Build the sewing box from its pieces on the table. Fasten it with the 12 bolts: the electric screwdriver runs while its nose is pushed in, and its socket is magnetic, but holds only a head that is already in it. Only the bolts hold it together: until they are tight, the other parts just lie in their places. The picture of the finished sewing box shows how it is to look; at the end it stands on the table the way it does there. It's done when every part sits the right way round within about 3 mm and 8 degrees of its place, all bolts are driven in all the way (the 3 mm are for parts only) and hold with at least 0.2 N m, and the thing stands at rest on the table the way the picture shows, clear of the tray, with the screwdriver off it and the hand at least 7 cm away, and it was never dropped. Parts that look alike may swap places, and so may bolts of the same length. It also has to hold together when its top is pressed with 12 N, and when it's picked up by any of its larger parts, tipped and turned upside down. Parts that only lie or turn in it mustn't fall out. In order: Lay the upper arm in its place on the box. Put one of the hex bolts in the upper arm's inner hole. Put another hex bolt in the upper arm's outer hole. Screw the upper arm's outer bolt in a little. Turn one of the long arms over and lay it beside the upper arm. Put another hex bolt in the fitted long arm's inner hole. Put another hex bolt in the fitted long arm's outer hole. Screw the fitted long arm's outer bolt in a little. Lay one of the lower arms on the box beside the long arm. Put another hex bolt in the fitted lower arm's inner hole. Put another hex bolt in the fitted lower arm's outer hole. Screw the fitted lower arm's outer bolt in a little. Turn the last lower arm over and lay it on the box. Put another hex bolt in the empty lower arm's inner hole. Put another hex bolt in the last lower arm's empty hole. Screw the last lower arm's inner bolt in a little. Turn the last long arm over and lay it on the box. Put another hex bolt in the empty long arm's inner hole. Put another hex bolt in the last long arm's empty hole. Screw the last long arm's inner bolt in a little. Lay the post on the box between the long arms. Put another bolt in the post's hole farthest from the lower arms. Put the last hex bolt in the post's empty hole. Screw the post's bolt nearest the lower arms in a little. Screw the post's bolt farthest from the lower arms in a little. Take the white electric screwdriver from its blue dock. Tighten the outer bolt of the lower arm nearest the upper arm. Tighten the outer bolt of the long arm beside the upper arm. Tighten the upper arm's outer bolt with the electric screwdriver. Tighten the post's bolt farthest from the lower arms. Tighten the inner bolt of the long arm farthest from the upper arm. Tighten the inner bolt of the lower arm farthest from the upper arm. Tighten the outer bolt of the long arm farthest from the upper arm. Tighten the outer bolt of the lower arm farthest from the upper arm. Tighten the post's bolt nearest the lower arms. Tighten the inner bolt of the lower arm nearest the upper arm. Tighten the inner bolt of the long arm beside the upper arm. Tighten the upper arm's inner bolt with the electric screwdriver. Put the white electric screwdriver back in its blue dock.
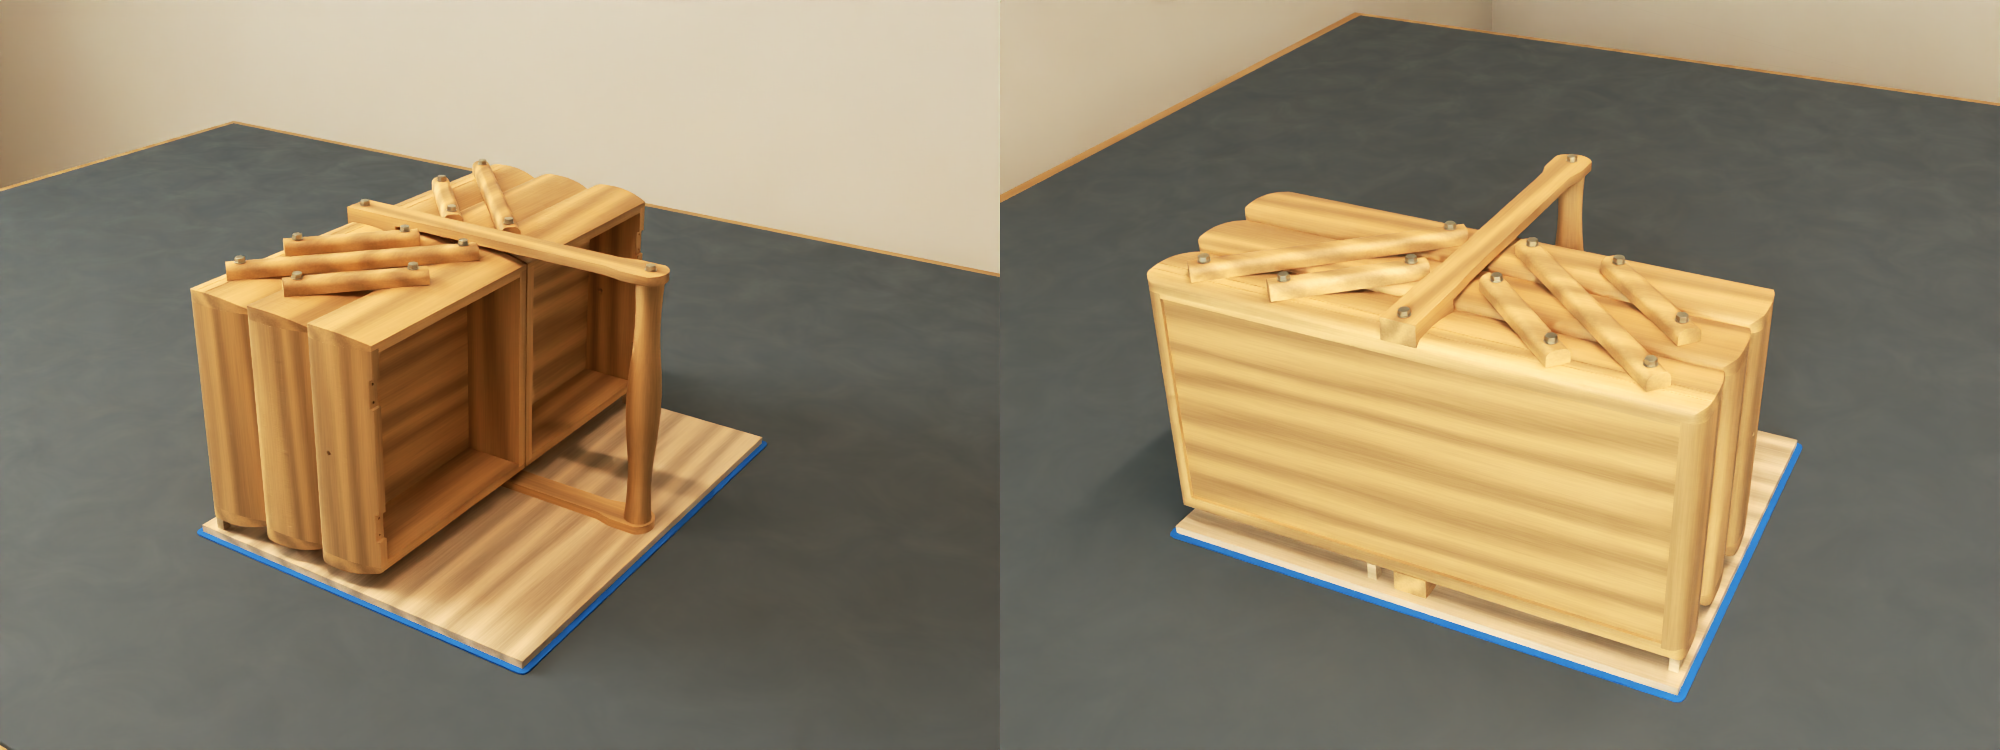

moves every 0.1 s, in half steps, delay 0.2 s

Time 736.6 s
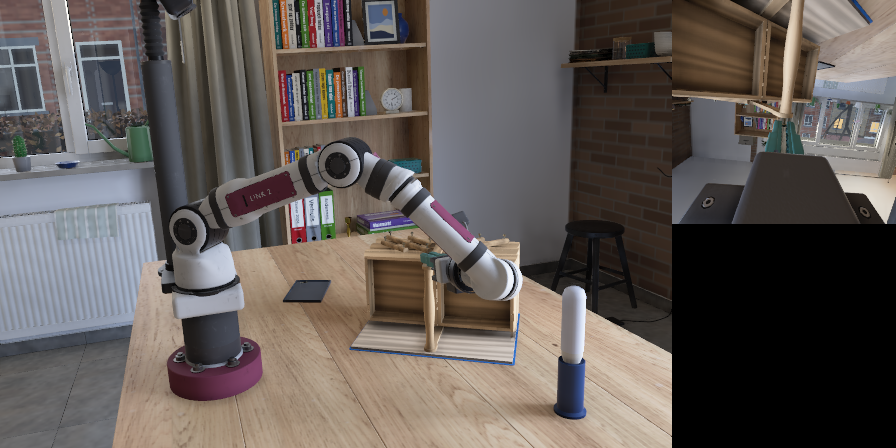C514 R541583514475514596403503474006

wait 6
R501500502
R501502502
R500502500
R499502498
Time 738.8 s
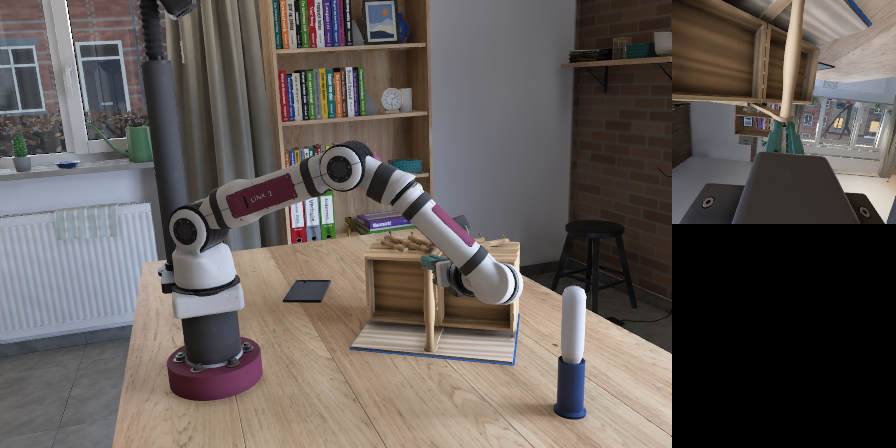C514 R542584514475514596403503474006

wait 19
R500502500500500500515
R499502498500500500506
R499500498
hold
hold
R500498500
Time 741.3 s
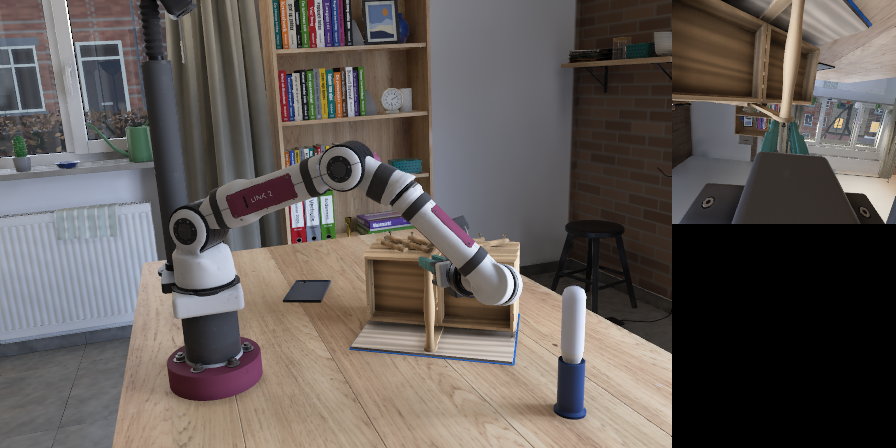C514 R541584514475514596403503474021

R500492500
R500478500499498496500
R501468502496496491500
R500470506493492481500
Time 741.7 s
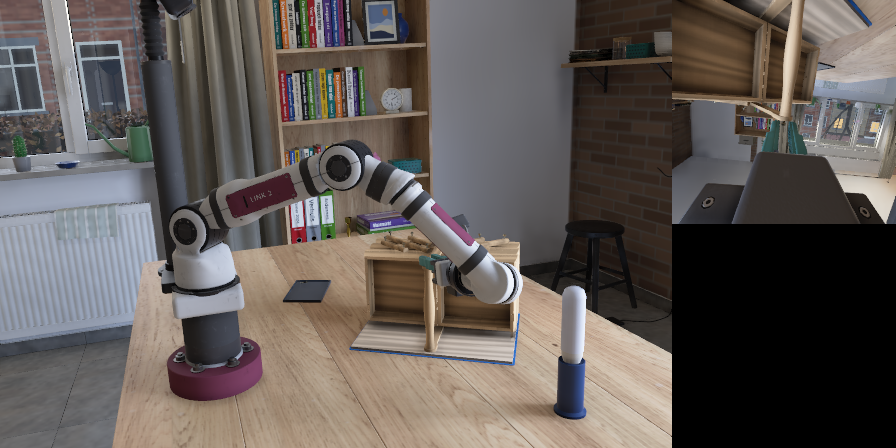C514 R541583514475514596403503474012

R498478511491488471500
R497482519491486467500
R496484523491484467516
R495486526492480469500
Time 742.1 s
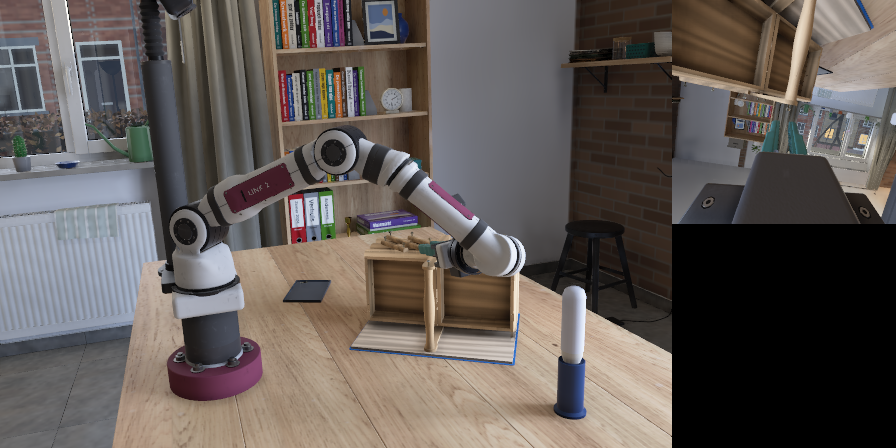C514 R542578514473520594405511470012

R493488526492478469500
R493488531492478469500
R492492533495478470500
R490492534495476470500
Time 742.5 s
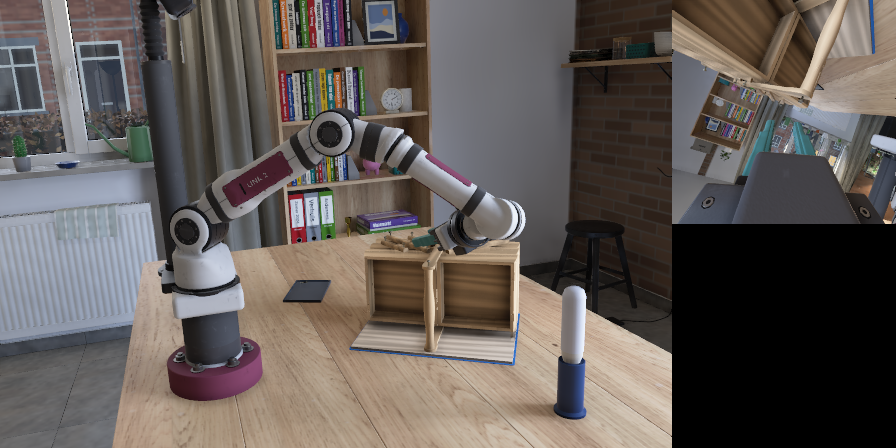C514 R540574520466535588417533455028

R490494534495476472500
R490494534495476472500
R490494536497474471500
R489494539498474473500
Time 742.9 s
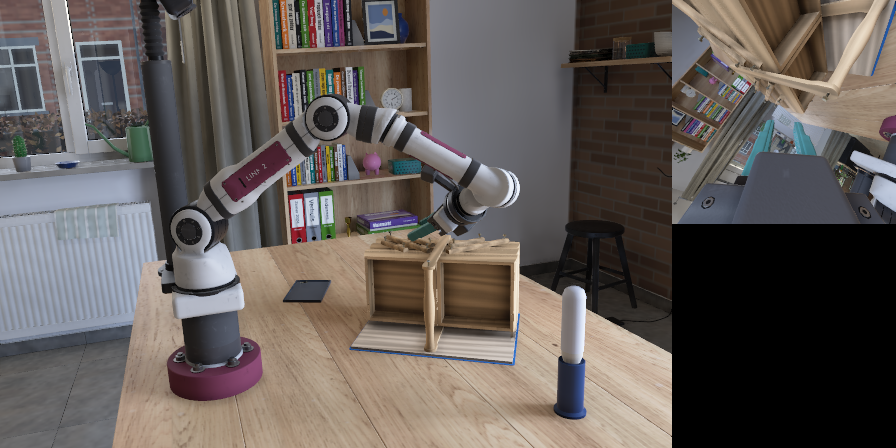C514 R538573527461546579435547440028

R488494541498472473500
R486496542498472473500
R486498542499472475500
R484498543499472477500
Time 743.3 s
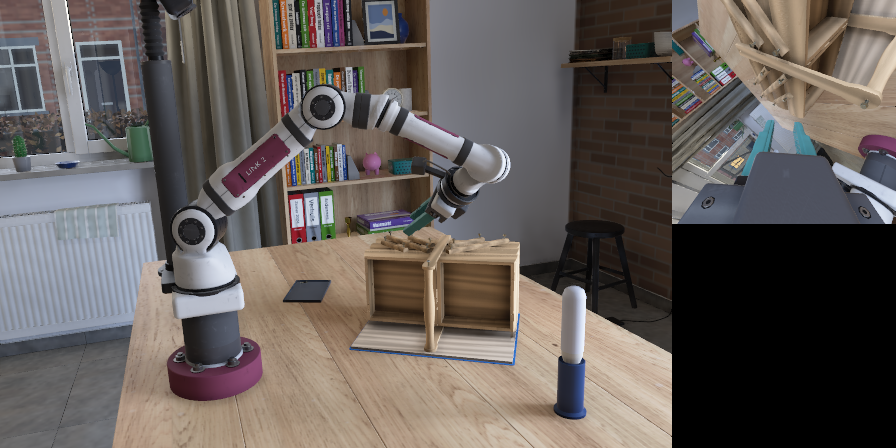C514 R536571536457557570459557429028

R484498543501470476500
R482498541501470476500
R481498540501470476500
R480502542501470476500
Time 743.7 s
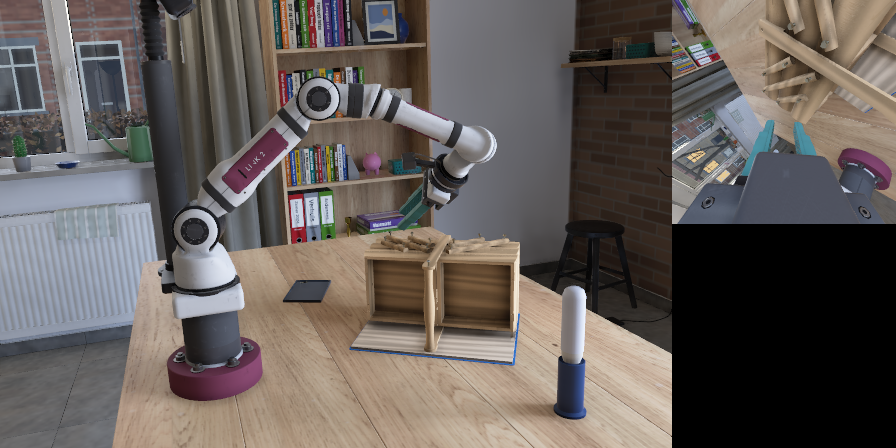C514 R533571544454564561483561423028

R481502544502470478500
R483502543503470480500
R483504543505468479500
R483504543505468479500
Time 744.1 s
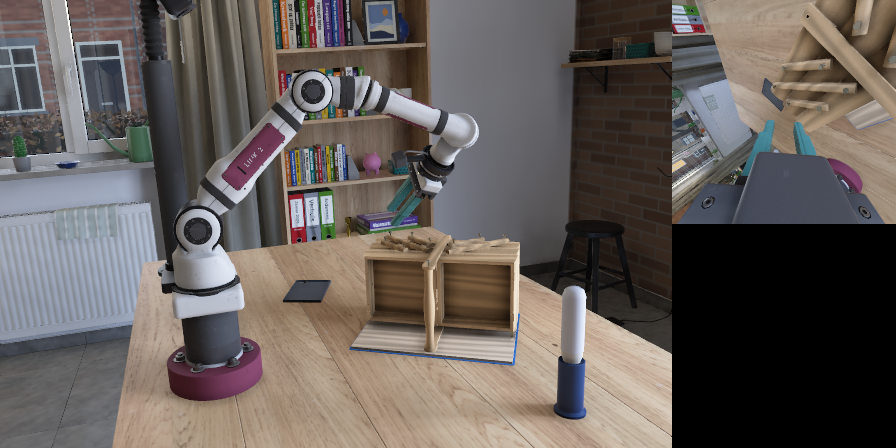C514 R528571554454573550515562423028

R480504542505468479500
R477506539505468479500
R475506540505468481500
R473504541505468481500
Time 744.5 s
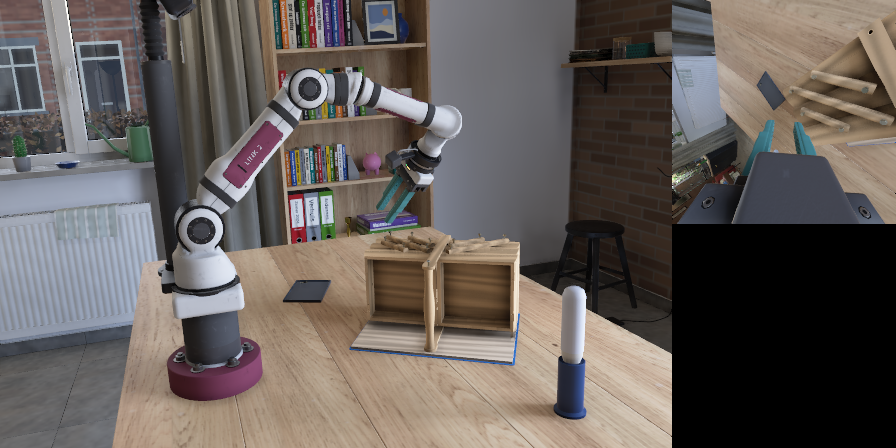C514 R524572563454579541542560432028

R473504541505468481500
R475508540505468481500
R475510540506466483500
R473508541506466483500
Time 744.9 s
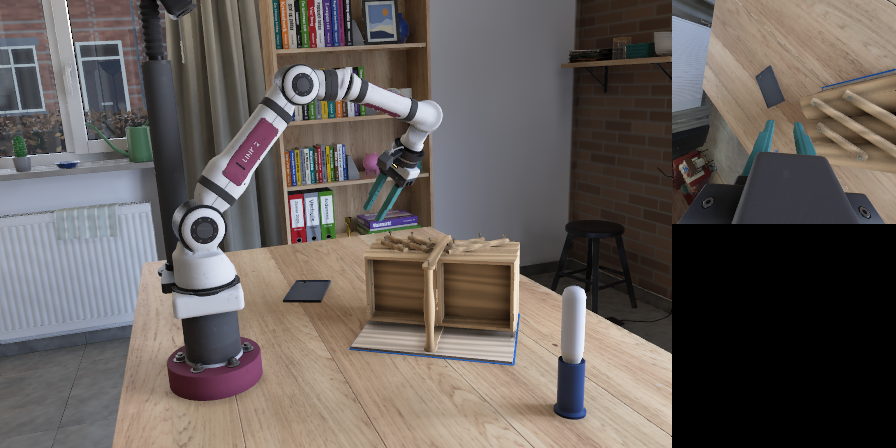C514 R518573571457584533565554447028

R470508540506468483500
R471510541507468484500
R474512543507466484500
R476514542507466484500
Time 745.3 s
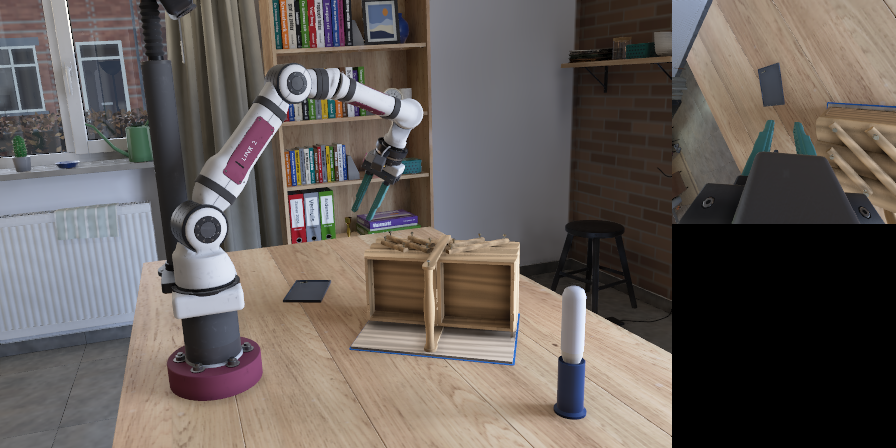C514 R513575580461588526583546467028

R473514541507466484500
R471516541507466484500
R471516541507464484500
R470518540508464486500
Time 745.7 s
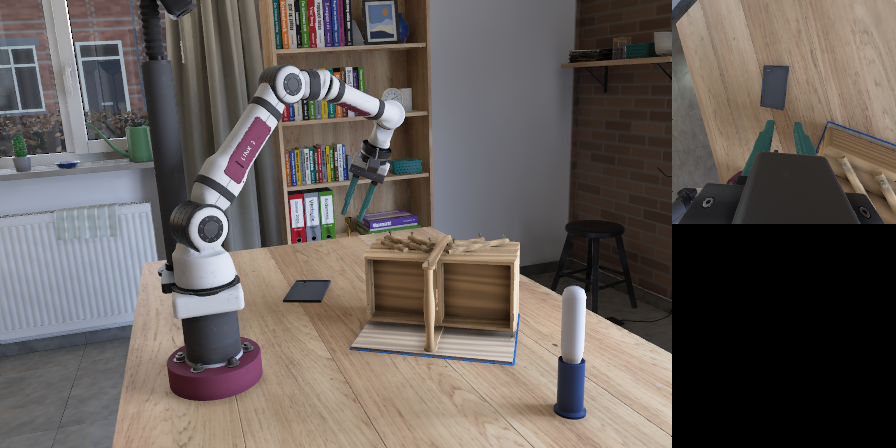C514 R507578589465591521593537492028

R468518538508466486500
R466518539506466487500
R465518537506466487500
R466522539508464486500
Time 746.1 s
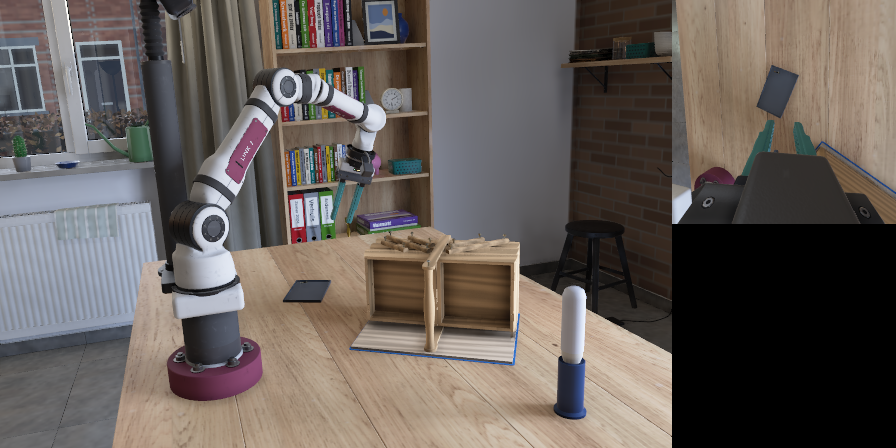C514 R500582597470594517595527518028

R467524541508464488500
R468526538506464489500
R467526537506464489500
R467530532506464489500
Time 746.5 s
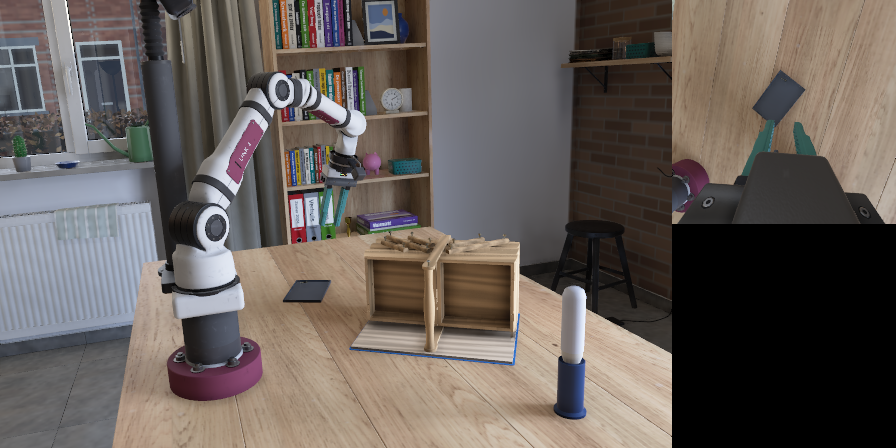C514 R493587605475596513589517543028

R469534529506464489500
R470538529506464489500
R468542528506464489500
R468546528505464490500
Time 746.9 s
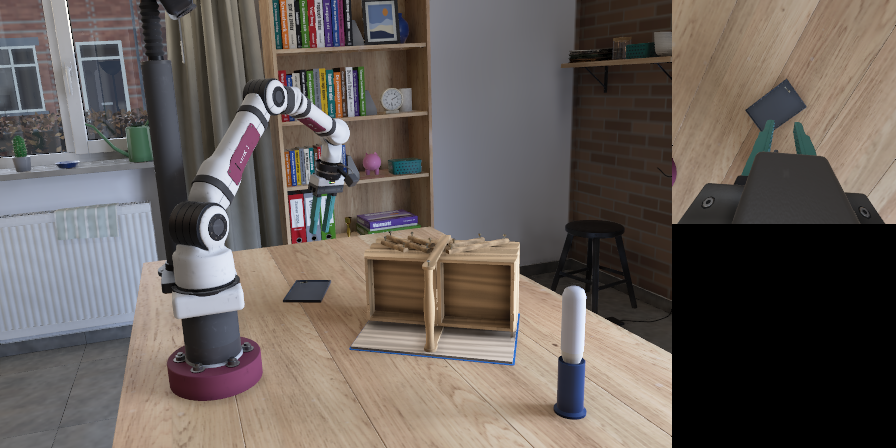C514 R487592611479597511577509564028

R469552525503464490500
R474562521503464490500
R481572516501464491500
R490574513500470494500
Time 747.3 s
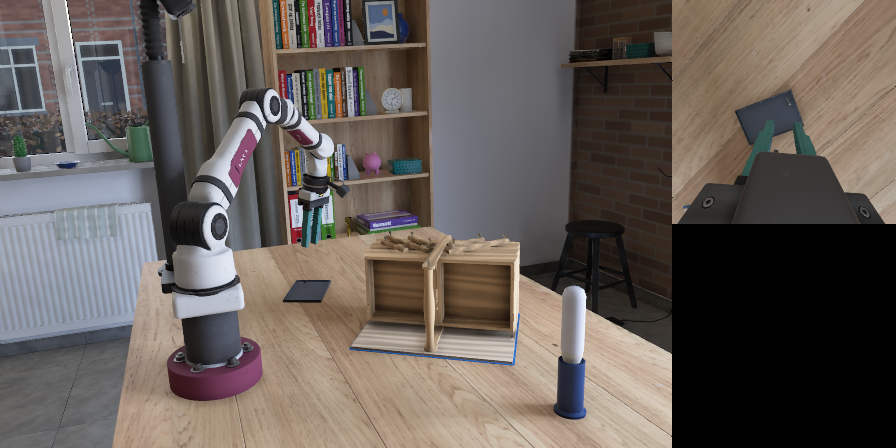C514 R479604618485598508554501584028

R497570508500476494500
R500558504500484496500
R501542504
R503522501500498500500
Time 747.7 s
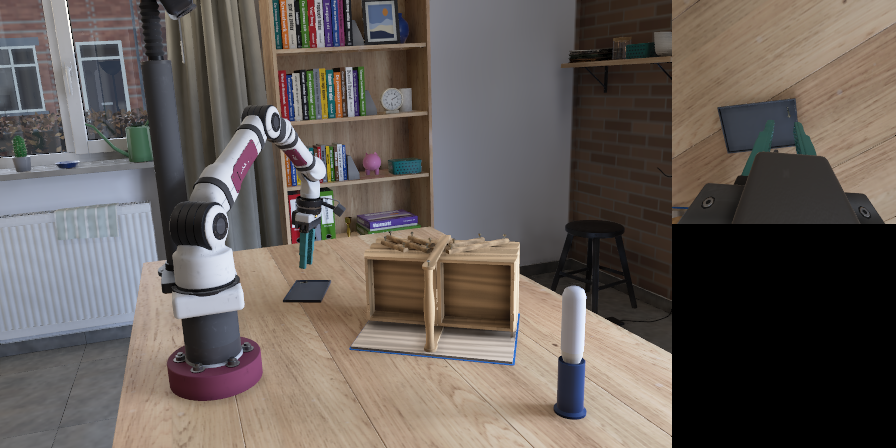C514 R477619620488599505534499594028

hold
hold
hold
hold
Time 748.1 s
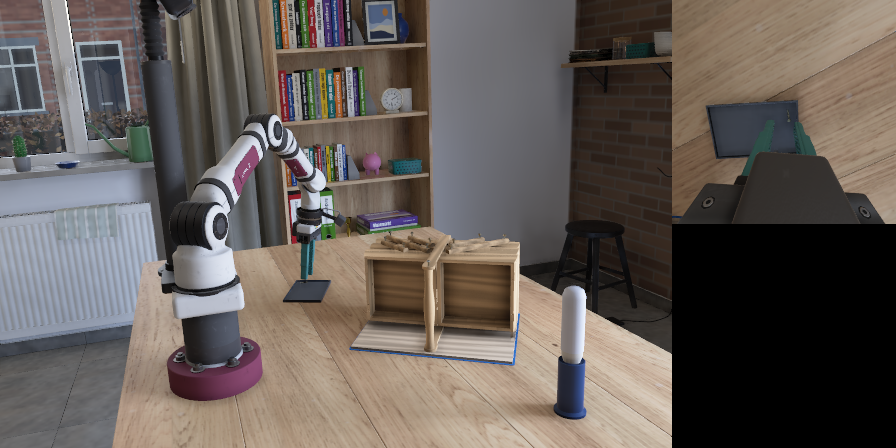C514 R477624621489599504530499595028

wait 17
R501502502499500498484
R500512506497498493500
R502518510495496487500
R504518509496494484500
